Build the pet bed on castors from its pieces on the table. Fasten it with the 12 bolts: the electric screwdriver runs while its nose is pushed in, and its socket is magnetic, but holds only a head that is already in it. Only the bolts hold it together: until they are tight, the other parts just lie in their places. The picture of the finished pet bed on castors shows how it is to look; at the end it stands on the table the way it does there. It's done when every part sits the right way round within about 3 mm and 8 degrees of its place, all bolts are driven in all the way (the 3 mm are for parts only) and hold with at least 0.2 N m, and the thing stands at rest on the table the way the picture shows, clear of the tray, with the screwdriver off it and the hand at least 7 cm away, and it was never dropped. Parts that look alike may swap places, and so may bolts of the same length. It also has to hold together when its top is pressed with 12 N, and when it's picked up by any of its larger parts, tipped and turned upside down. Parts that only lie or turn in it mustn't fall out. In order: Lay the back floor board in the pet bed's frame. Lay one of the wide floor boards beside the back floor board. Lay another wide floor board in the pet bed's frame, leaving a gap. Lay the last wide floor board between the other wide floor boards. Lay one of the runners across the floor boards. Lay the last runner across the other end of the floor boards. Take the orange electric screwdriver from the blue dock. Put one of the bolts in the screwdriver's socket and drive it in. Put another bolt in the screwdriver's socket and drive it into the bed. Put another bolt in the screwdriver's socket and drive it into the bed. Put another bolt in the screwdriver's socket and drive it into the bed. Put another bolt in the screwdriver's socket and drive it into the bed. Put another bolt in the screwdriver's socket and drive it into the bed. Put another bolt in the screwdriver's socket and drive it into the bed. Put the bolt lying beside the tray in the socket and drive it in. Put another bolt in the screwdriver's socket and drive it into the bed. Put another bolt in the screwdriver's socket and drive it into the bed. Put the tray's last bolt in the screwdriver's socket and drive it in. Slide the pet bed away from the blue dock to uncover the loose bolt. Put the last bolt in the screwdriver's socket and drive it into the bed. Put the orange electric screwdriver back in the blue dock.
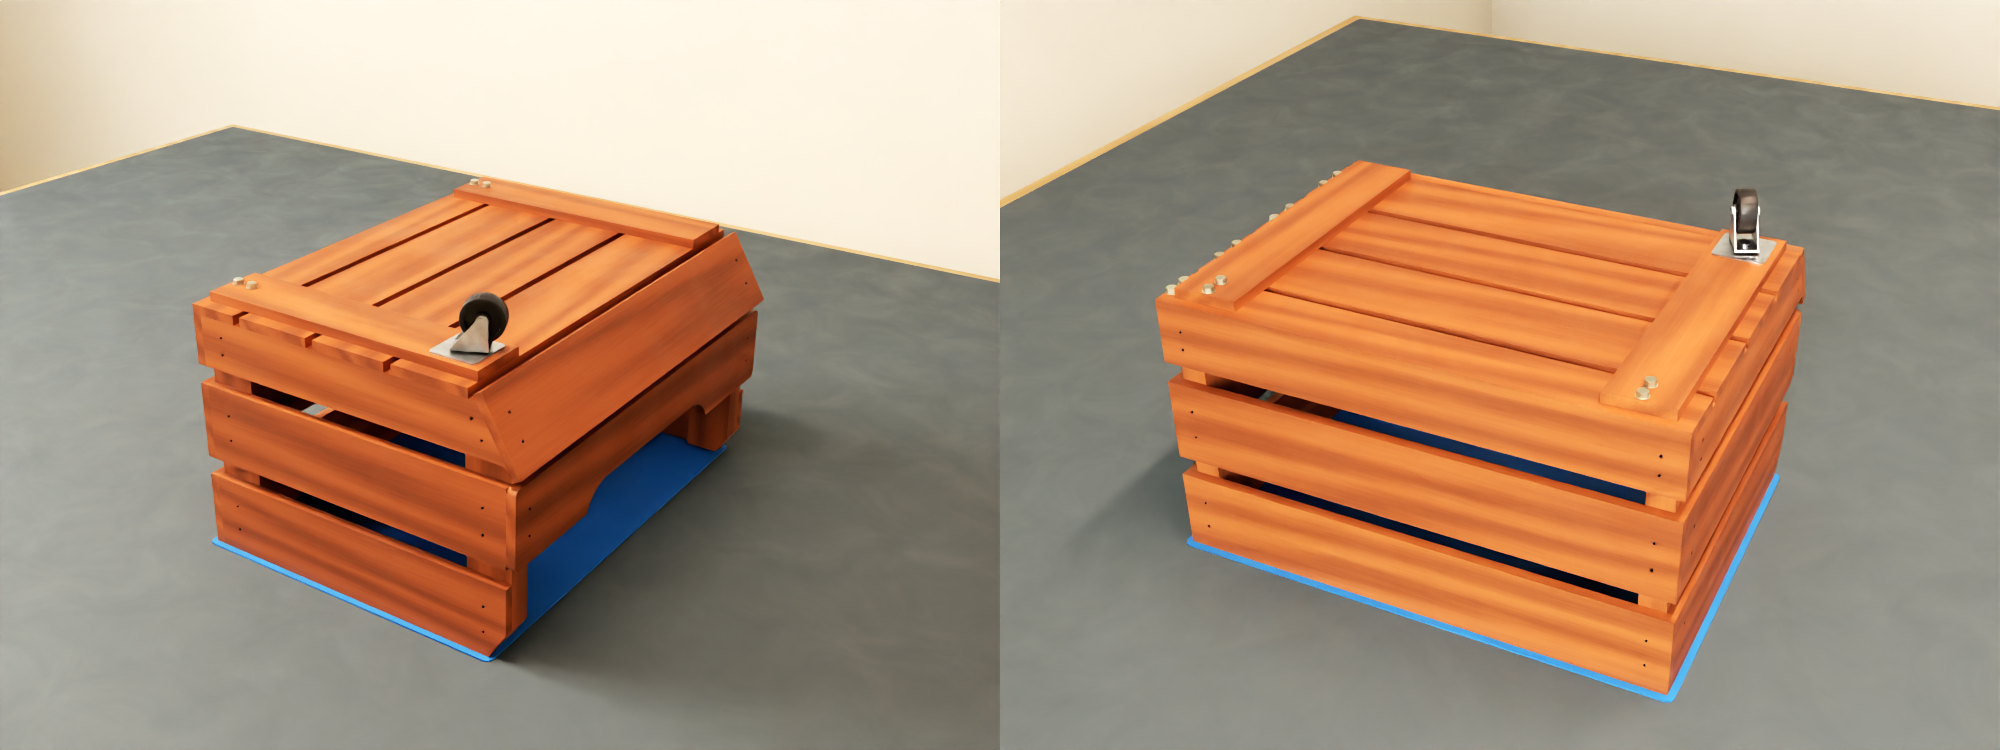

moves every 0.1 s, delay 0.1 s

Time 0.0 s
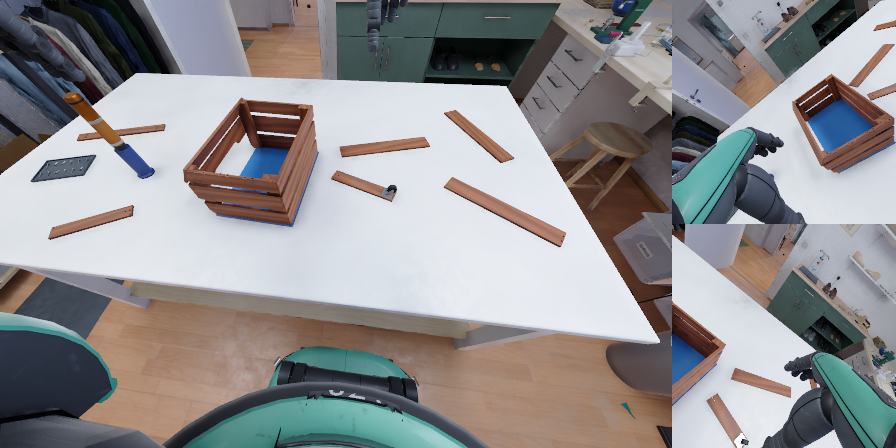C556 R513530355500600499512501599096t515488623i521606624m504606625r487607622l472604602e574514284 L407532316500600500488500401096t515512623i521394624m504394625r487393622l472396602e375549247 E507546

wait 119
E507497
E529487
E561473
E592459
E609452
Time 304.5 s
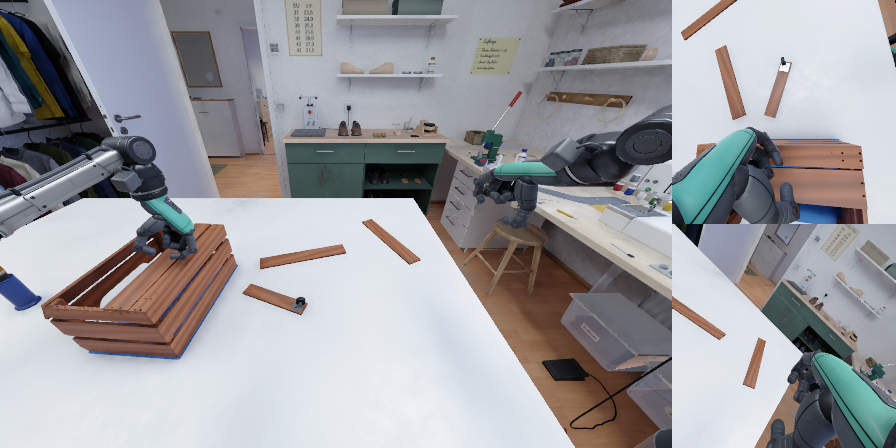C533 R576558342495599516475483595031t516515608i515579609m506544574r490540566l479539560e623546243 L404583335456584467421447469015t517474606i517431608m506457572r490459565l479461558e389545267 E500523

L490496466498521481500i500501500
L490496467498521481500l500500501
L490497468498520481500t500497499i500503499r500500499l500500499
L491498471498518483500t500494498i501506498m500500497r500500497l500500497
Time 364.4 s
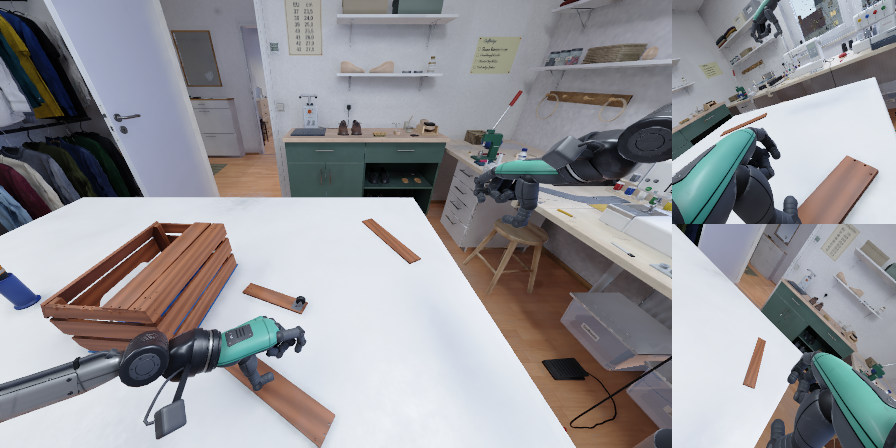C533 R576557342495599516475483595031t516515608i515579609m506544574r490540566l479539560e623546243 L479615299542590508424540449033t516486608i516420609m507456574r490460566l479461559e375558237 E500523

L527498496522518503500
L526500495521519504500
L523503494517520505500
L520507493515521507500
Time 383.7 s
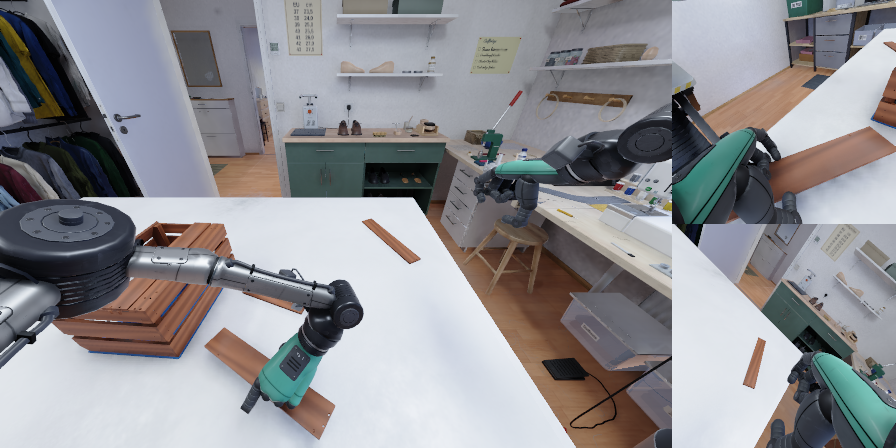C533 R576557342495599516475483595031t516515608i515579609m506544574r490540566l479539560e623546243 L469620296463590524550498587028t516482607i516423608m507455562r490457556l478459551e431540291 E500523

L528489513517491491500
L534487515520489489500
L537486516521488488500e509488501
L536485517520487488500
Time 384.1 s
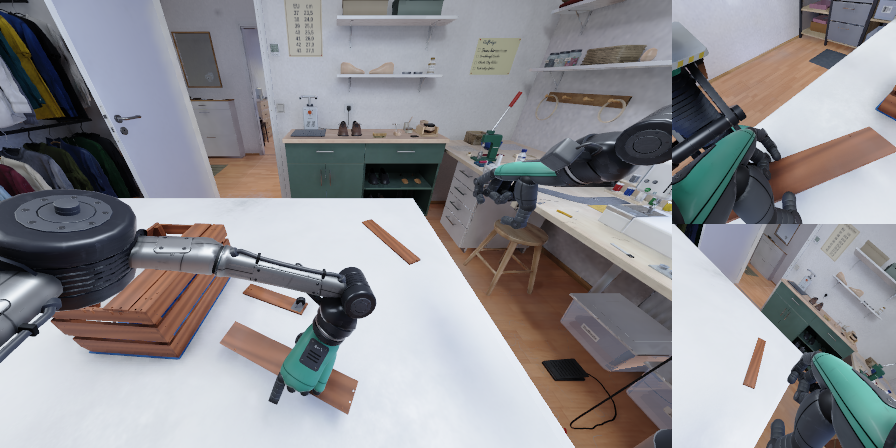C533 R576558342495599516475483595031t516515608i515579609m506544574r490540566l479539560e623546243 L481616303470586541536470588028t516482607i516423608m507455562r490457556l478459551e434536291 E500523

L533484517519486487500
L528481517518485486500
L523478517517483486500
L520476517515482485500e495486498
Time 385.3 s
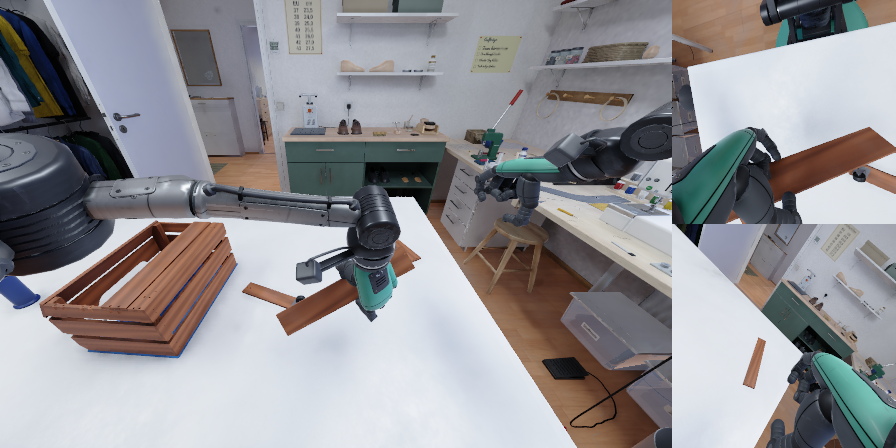C533 R576557342495599516475483595031t516515608i515579609m506544574r490540566l479539560e623546242 L506588325468568566442431544028t516482607i516423608m507455562r490457556l478459551e430524288 E500523

L501476518507479484500
L500479517506479484500i501507498
L499477519507479484500
L494478519506479484500e487494495
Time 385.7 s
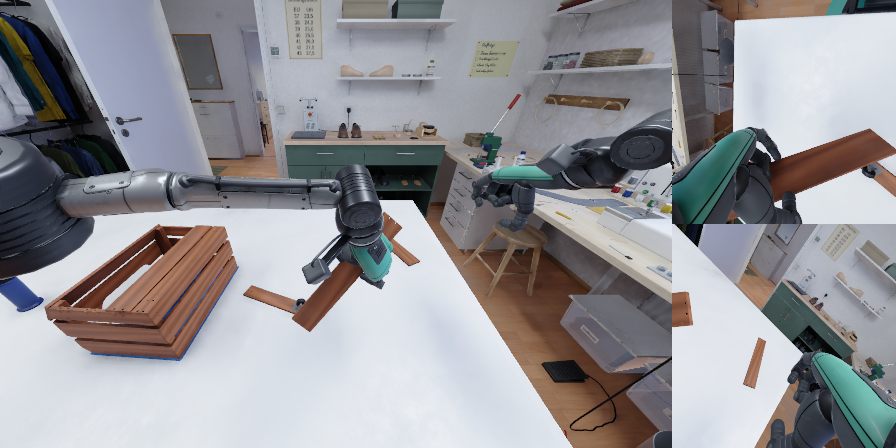C532 R576559343495599516475483595031t516515608i515579609m506544574r490540566l479539560e623547243 L507580334464570562418444516028t516482607i516423608m507455562r490457556l478459551e425524288 E500523

L489479518505479484500
L484481518504478484500
L483481518504478484500
L482482518503478484500
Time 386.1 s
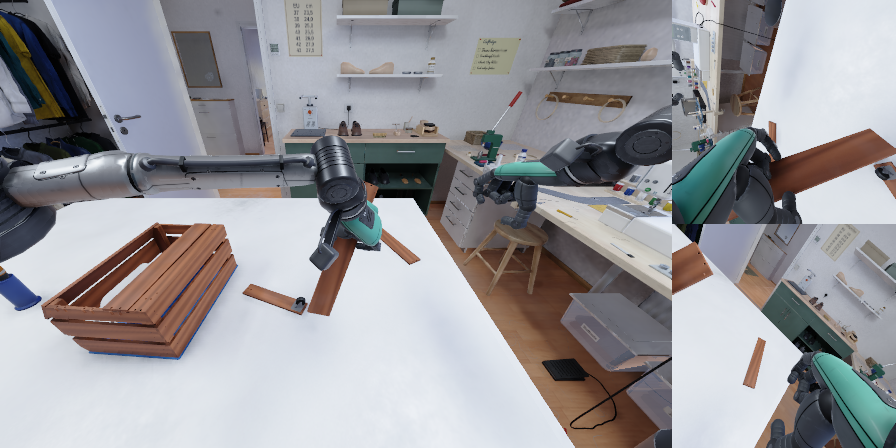C533 R576558342495599516475483595031t516515608i515579609m506544574r490540566l479539560e623546243 L502571341462574555408465485028t516482607i516423608m507455562r490457556l478459551e418522284 E500523

L482481519503478483500
L481482519503478483500e485499493
L480484518504478484500
L476486517503478484500
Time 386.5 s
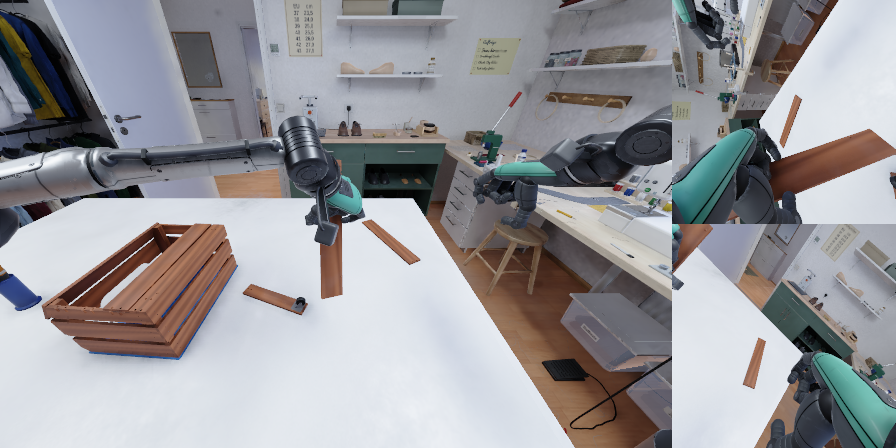C533 R576557342495599516475483595031t516515608i515579609m506544574r490540566l479539560e623546243 L494564348465581547412488454028t516482607i516423608m507455562r490457556l478459551e411522281 E500523

L472487516503478484500
L468491515502478484500
L467492514502478484500
L465493514502478485500e482504489
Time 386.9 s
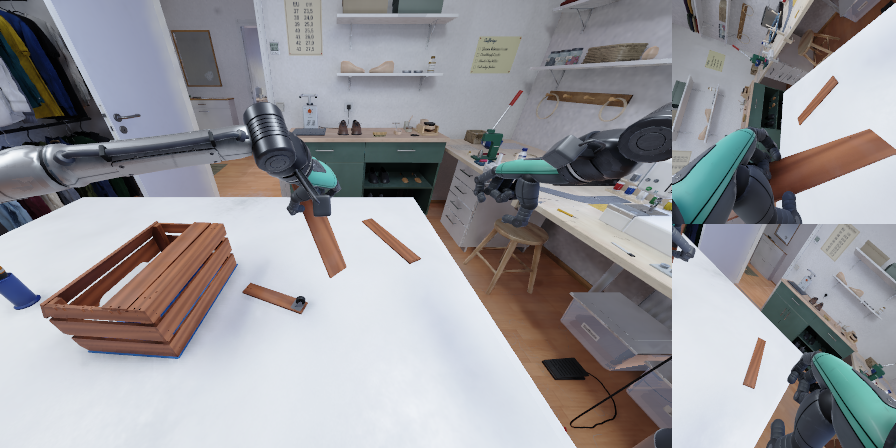C533 R576557342495599516475483595031t516515608i515579609m506544574r490540566l479539560e623546243 L482559355471587539431509428028t516482607i516423608m507455562r490457556l478459551e404524278 E500523

Re500499499 L465493514502478485500
L465493514502478484500
L465491513503478484500
L463498510502478485500
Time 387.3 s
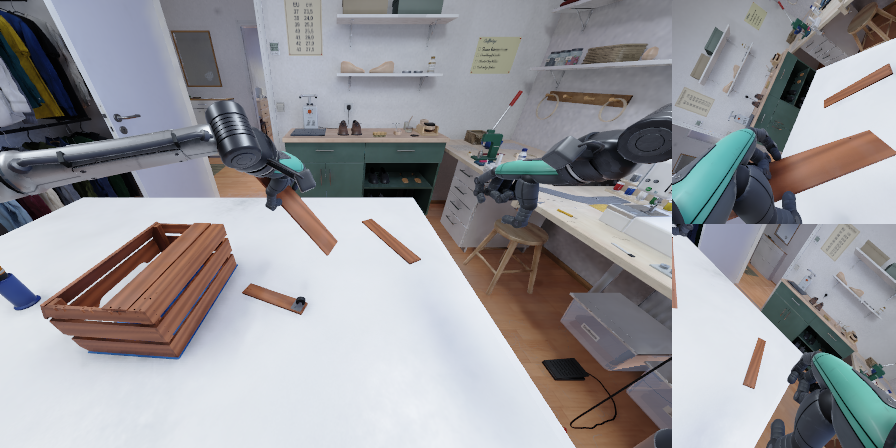C532 R576558342495599516475483595031t516515608i515579609m506544574r490540566l479539560e623547243 L468557361481592534461525411028t516482607i516423608m507455562r490457556l478459551e397526273 E500523

L460498509503477485500
L457502506503477486500
L454505502503477486500
L453506500503477486500
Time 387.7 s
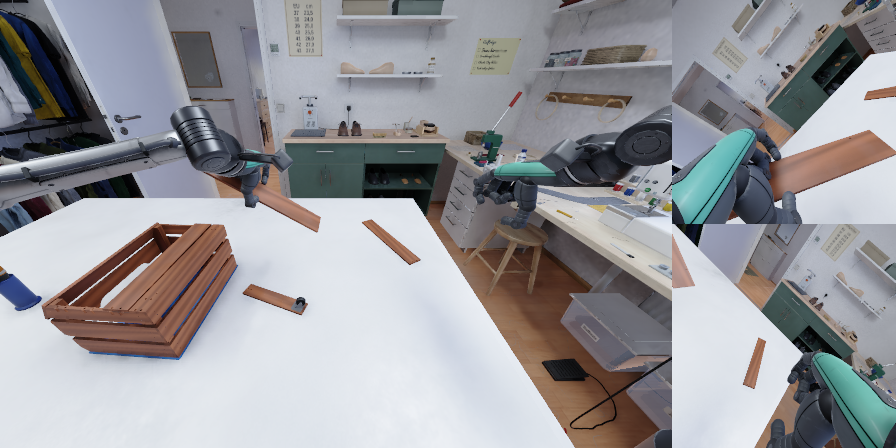C533 R576558342495599516475483595031t516515608i515579609m506544574r490540566l479539560e623547243 L451557364490594533498533406028t516482607i516423608m507455562r490457556l478459551e390531267 E500523

L452507500502476487500
L453507501502477487500e488505486
L453507502503477487500
L453508500503477487500
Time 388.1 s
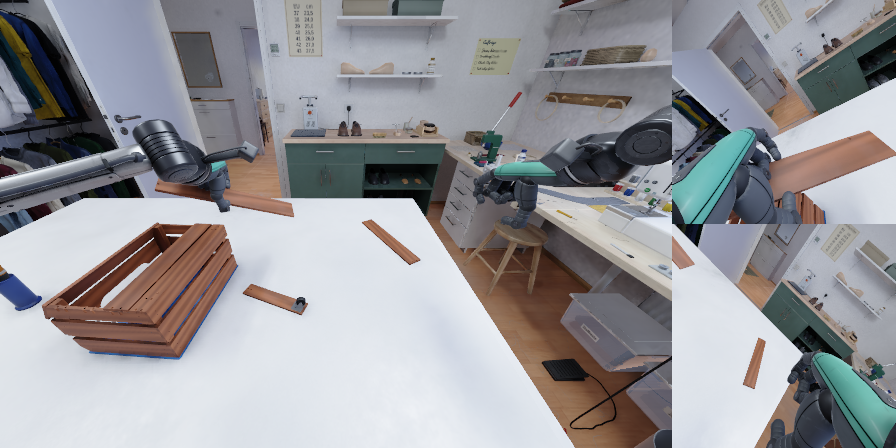C533 R576558342495599516475483595031t516515608i515579609m506544574r490540566l479539560e623547243 L432560364498594534536533412028t516482607i516423608m507455562r490457556l478459551e384533261 E500523

L453509496503477488500
L454512491503477489500
L455513486503478491500
L456515483503478492500e489504481
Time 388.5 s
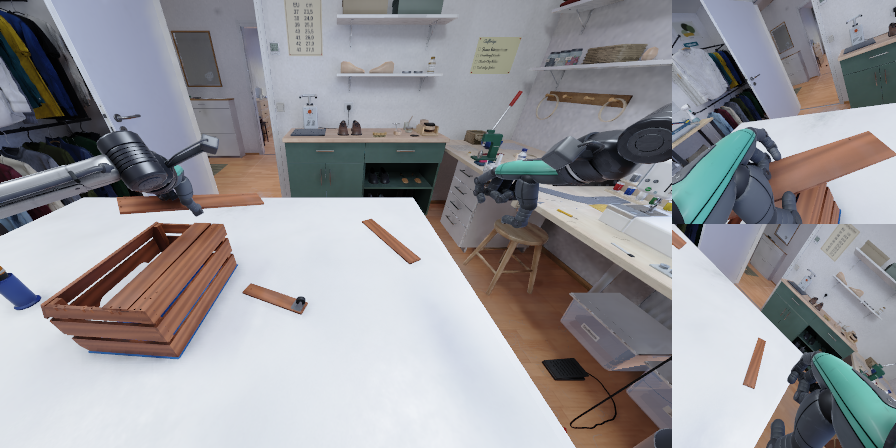C533 R576557342495599516475483595031t516515608i515579609m506544574r490540566l479539560e623546243 L412564362502592539567527431028t516482607i516423608m507455562r490457556l478459551e380537254 E500523

L456515481503478493500
L457516481503478493500
L457516481503478492500
L457516481503478492500
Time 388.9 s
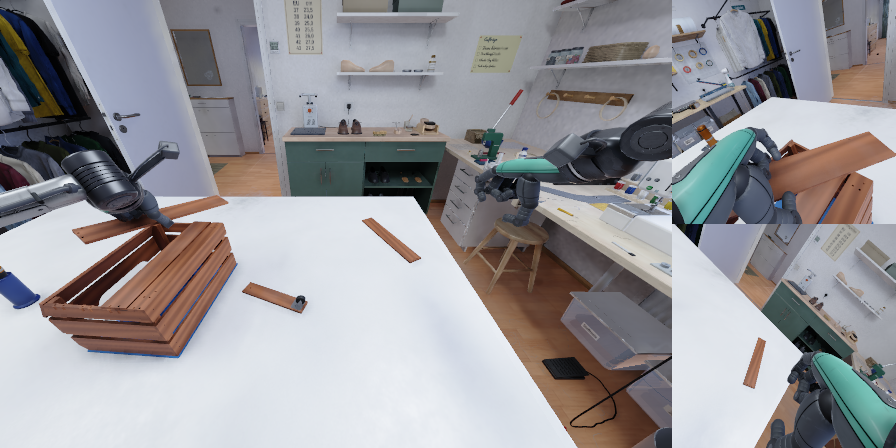C533 R576557342495599516475483595031t516515608i515579609m506544574r490540566l479539560e623546243 L394570354500590543588521457028t516482607i516423608m507455562r490457556l478459551e376538246 E500523

L457516481503479493500
L461516484503481494500
L468517486502484494500
L479518491501489496500
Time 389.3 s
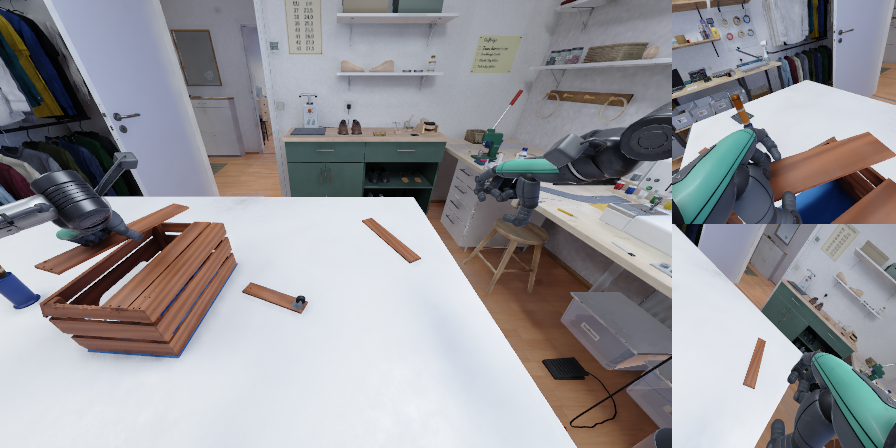C533 R576557342495599516475483595031t516515608i515579609m506544574r490540566l479539560e623546243 L377577348496588547598512485028t516482607i516423608m507455562r490457556l478459551e374540240 E500523

L489519495
L497516498500498500500
L500511499
L501505500
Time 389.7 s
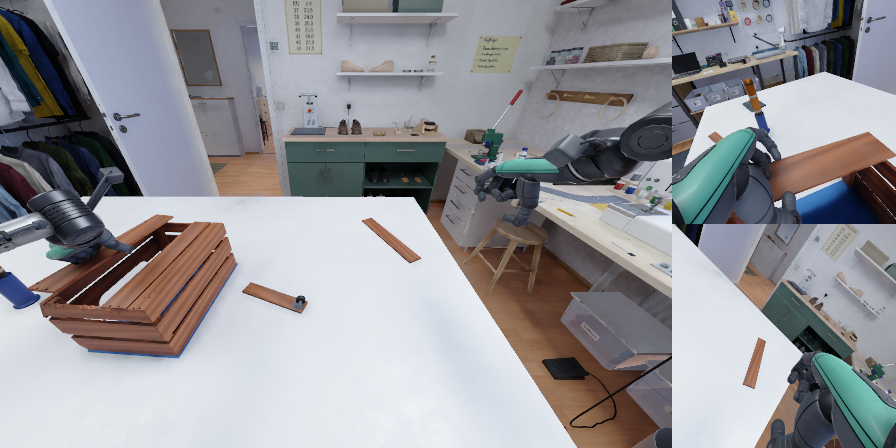C533 R576557342495599516475483595031t516515608i515579609m506544574r490540566l479539560e623546243 L372584346495588547599510493028t516482607i516423608m507455562r490457556l478459551e374541240 E500523

L500502500
hold
hold
hold
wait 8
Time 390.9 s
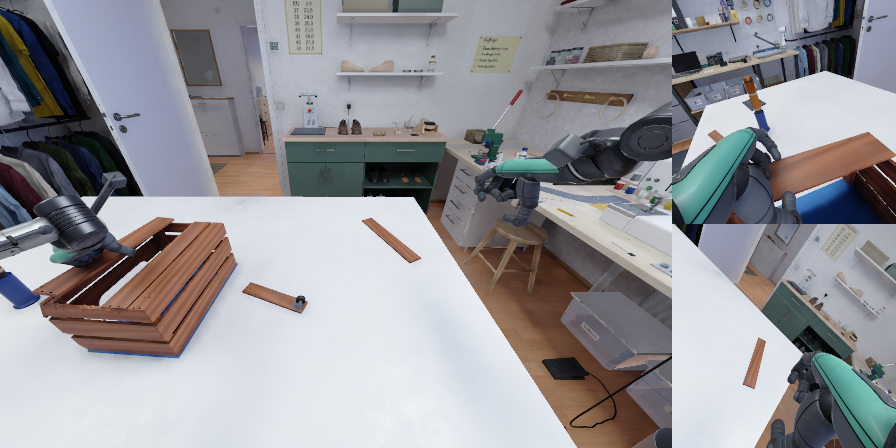C533 R576557342495599516475483595031t516515608i515579609m506544574r490540566l479539560e623546243 L372585346495588547599510493028t516482607i516423608m507455562r490457556l478459551e374542240 E500523

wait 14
Li501508497
hold
hold
Li501507498
hold
hold
hold
hold
hold
hold
Lt501495499
L500501499501500500500
L500504499503500501500
L501507498504500501500t500494499
